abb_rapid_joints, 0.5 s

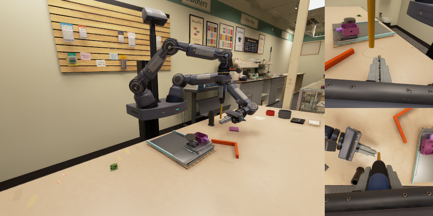R joints -40 59 -6 56 -11 77 35, 518 114 1015, 0 0 -100, 10 -100 0, 32. L joints 25 77 16 54 19 91 46, 510 138 839, -41 -86 -31, -90 44 -2, 2. Torso joints 533. Base. Camera 990 -696 1163, -78 58 -24, 61 79 -4
T_ROB_R: MoveAbsJ [-40.1,59.3,-5.8,56.2,-11.2,76.8,34.7], vmax, fine, tool0;
T_ROB_R: g_MoveTo 32.0;
T_ROB_L: MoveAbsJ [25.3,77.1,15.7,53.9,19.1,91.4,46.1], vmax, fine, tool0;
T_ROB_L: g_MoveTo 1.8;
Set_torso [533.1];
Set_base [0.0,0.0,0.0];

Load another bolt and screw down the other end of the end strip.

T_ROB_R: MoveAbsJ [-40.1,59.2,-5.8,56.2,-11.2,76.9,34.7], vmax, fine, tool0;
T_ROB_R: g_MoveTo 22.0;
T_ROB_L: MoveAbsJ [27.5,78.4,17.9,56.2,24.8,87.7,48.2], vmax, fine, tool0;
T_ROB_L: g_MoveTo 0.1;
